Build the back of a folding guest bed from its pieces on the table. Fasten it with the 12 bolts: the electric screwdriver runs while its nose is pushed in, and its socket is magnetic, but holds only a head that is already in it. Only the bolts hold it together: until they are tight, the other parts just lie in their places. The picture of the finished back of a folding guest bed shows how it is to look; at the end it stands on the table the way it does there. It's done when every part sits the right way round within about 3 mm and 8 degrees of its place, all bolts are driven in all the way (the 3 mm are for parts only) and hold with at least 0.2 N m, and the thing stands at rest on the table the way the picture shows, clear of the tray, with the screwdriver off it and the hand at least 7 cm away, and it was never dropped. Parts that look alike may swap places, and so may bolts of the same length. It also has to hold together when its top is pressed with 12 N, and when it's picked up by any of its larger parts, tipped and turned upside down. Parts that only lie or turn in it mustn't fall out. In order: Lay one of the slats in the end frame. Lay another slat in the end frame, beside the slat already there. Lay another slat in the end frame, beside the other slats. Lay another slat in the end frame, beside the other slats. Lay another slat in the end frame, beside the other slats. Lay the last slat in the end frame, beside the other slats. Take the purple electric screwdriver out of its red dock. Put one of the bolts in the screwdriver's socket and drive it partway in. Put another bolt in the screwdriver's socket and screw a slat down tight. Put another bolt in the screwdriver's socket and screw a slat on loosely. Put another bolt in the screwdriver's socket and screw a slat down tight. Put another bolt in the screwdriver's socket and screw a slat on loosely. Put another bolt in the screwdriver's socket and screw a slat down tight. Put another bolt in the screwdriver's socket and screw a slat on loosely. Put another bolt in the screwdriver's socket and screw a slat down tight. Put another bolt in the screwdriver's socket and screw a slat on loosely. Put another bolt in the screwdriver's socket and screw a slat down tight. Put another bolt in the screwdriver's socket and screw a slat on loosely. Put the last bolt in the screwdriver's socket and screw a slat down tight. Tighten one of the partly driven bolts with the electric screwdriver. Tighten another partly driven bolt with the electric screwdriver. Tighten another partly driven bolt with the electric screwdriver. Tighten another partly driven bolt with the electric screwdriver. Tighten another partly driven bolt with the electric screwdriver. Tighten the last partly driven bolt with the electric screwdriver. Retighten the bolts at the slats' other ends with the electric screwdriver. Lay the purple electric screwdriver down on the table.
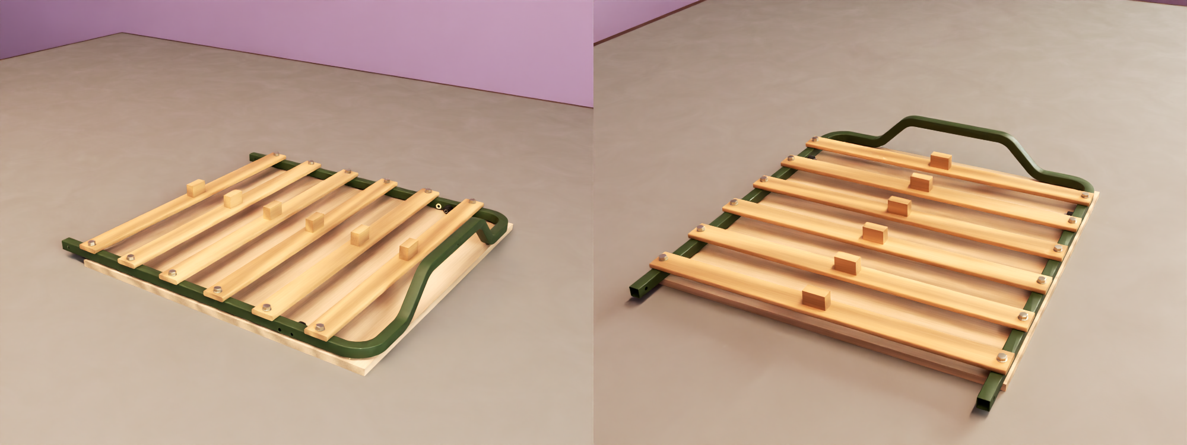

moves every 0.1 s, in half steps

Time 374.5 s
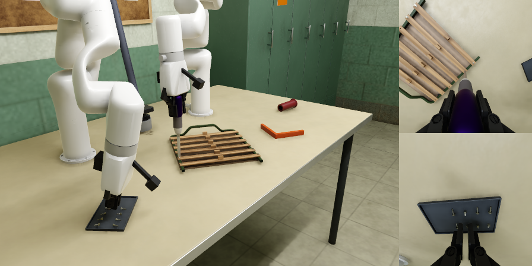C522 R441619431476597508483504402008e416498501 L480583504507600494446498416036e497496609

L498514501
L498512501
hold
L498512501
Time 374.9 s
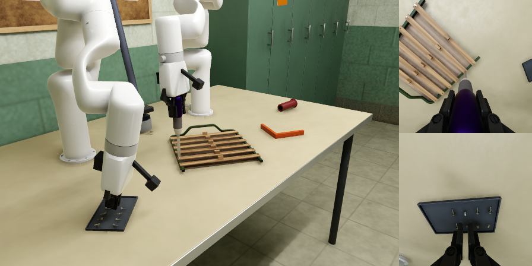C522 R441619431476597508483504402008e416498501 L480583504507600494446499416036e497496609

L500512500
L502512499
hold
L501512502
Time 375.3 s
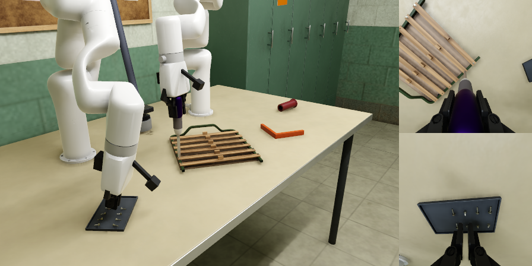C522 R441619431476597508483504402008e416498501 L480583504507600494446499416036e497496609

hold
L500512503
hold
hold
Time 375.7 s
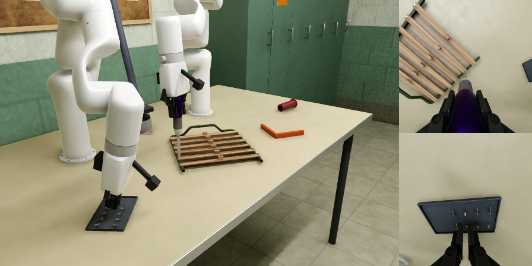C522 R441619431476597508483504402008e416498501 L480584504507600494446499416036e497496609

hold
hold
hold
L500512503
